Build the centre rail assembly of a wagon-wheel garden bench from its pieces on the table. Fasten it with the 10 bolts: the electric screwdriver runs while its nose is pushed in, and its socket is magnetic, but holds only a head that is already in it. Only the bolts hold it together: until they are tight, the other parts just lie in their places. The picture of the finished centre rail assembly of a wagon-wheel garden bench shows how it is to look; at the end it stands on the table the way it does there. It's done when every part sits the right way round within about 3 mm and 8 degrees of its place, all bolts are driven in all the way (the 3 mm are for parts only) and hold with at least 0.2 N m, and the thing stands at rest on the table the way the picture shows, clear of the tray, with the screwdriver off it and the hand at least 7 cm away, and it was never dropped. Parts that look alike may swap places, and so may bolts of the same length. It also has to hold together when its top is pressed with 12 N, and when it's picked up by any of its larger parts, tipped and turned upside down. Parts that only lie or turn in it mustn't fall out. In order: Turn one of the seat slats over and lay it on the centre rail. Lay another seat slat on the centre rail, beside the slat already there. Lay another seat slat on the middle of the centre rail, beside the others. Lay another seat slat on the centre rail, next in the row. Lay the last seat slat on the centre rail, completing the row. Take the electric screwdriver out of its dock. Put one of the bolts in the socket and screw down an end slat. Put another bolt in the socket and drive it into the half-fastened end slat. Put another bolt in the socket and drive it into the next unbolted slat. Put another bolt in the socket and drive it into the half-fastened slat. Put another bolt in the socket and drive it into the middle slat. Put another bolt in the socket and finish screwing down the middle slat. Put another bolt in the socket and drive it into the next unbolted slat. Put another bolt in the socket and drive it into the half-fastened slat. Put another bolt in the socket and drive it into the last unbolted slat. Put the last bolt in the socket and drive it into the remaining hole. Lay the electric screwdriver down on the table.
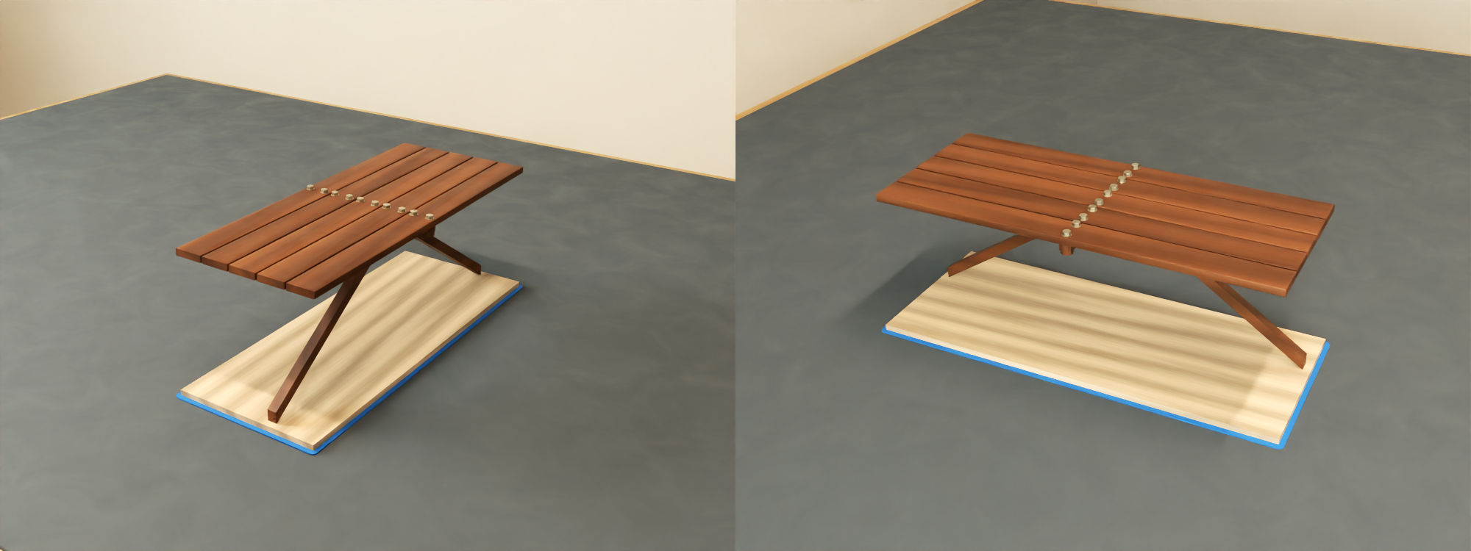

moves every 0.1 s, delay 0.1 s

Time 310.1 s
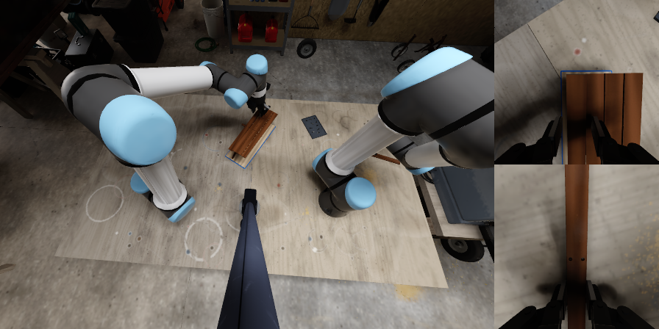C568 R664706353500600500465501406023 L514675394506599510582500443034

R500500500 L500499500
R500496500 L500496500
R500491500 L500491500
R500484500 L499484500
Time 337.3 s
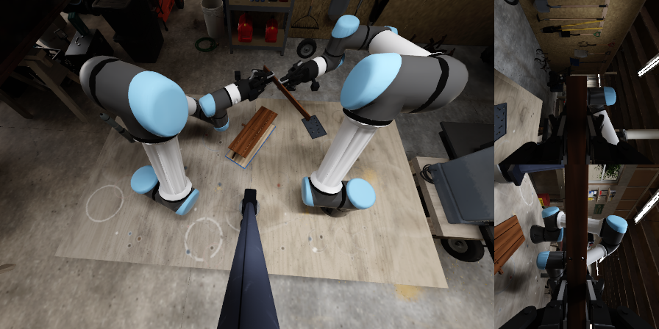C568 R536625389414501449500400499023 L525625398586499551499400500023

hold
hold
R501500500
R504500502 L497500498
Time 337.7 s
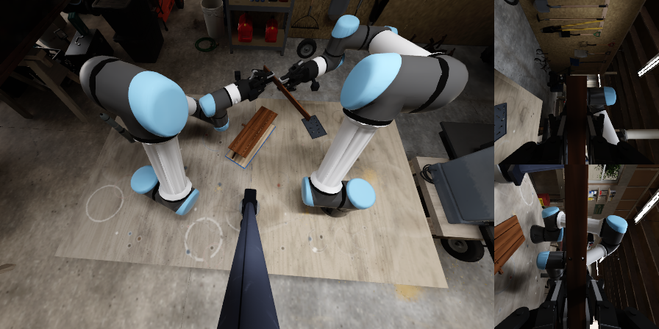C568 R536625389414500449500400499034 L525625398586499551499400500023

R508501504 L493500496
R514500508 L487501493500501501500
R518500511500500500476 L484503492500502504500
R524503513500501498500 L486507495500505511500
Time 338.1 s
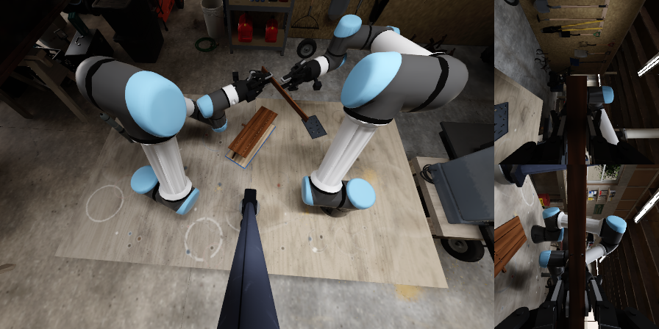C568 R540625392414501449500400499035 L521625396587500550501400499023

R528508513501503493500 L490512500501509519500
R533517511503506484500 L492517503501512524500
R536525509504509476500 L492519503502513528500
R536531506505511470500 L491520503502514531500
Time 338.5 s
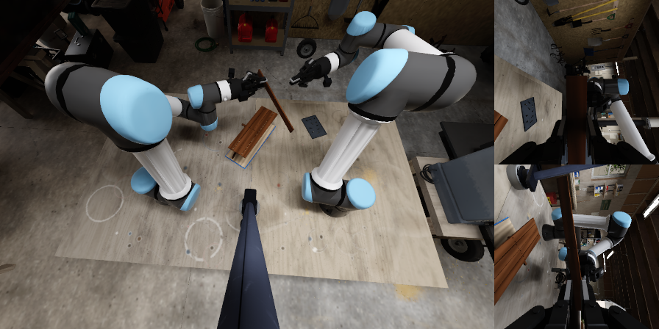C568 R553630397412516455484401498011 L517631396589524538528404494023

R535534504506512466500 L490521504502514533500
R535535504506512465500 L489522503502514533500
R537535504507513465500 L489521502502514533500
R539535503507513464500 L488520503503514534500
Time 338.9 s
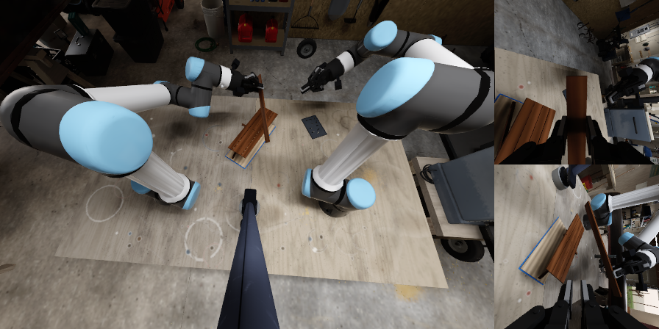C568 R569645399423557471441419498011 L513641398576561521564426480023

R539533503507513464500 L488519503503514534500
R539532504507513463500 L488520503503515533500
R538531504507513463500 L488521504503515533500
R537531504507512465500 L489522505503514532500
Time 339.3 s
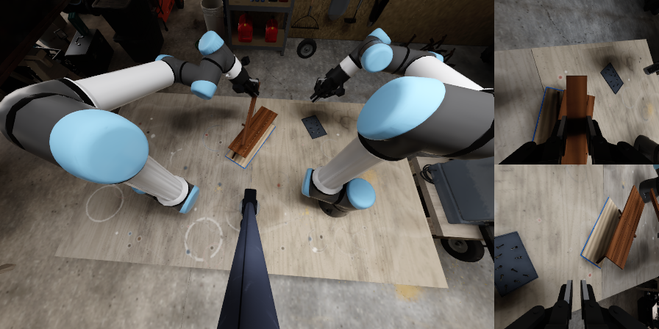C568 R586660400458590488409458507011 L508650400543590511584464460023

R535532503507512468500 L491524505503513530500
R526532502505509475500 L494528504502509522500
R517532502503506483500 L496530502501505513500
R509528501502503491500 L498528501501502506500
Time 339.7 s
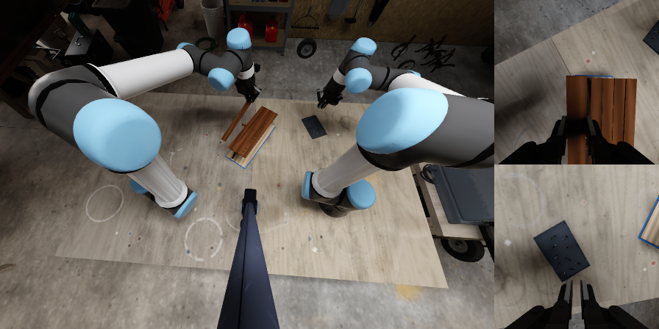C568 R599674401495600498402495520011 L504661401510599509583497445023

R503524500 L500524501501501502500
R500518500 L501517501
R500512500 L500511500
R500506500 L500505500
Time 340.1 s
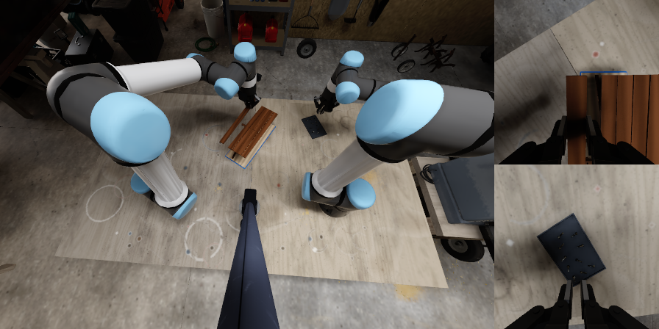C568 R601683402500600500402500522011 L504670402507599510583500443023

hold
hold
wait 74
L501501499
L503502497
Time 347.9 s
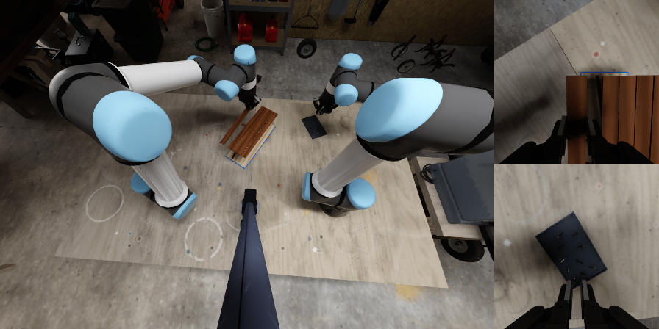C568 R601684402500600500402500522011 L504671402507599510583500444023

L506503496
L507504495
L507504495
L506503495
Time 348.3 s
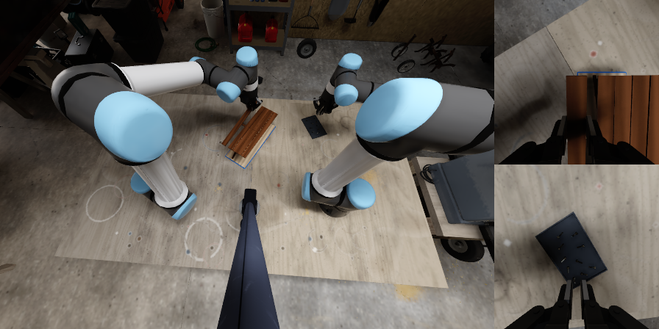C568 R601684402500600500402500522011 L506672400507599510583500444023

L505503496
L505503497
L503503498
L502502498
